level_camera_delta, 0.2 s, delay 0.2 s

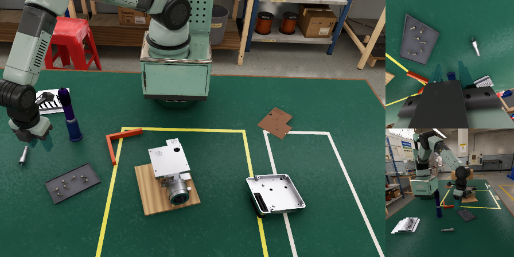R -425 745 676, -4 98 17, -97 -8 22, 40. Camera 869, 3 70 72, 100 -5 0

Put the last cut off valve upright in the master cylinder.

R422551504503457493500
